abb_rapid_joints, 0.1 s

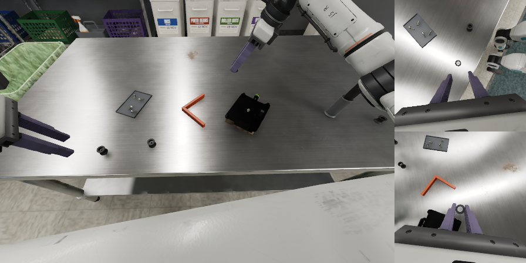R joints 78 38 -57 67 -97 91 -33, 624 -239 163, 20 33 -92, 85 -52 0, 26. L joints 51 77 -43 117 -86 88 -27, 402 326 117, 11 -23 -97, -90 -44 0, 50. Torso joints 285. Camera 140 -12 482, 55 -9 -83, -17 -99 0
T_ROB_R: MoveAbsJ [78.1,38.0,-56.7,67.1,-96.6,90.6,-33.2], vmax, fine, tool0;
T_ROB_R: g_MoveTo 26.4;
T_ROB_L: MoveAbsJ [51.4,77.2,-43.3,116.7,-86.4,88.4,-27.3], vmax, fine, tool0;
T_ROB_L: g_MoveTo 50.0;
Set_torso [284.9];

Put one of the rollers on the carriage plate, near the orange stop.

T_ROB_R: MoveAbsJ [73.6,43.4,-56.8,81.8,-98.7,88.0,-16.7], vmax, fine, tool0;
T_ROB_R: g_MoveTo 16.5;
T_ROB_L: MoveAbsJ [51.4,77.2,-43.3,116.8,-86.4,88.4,-27.3], vmax, fine, tool0;
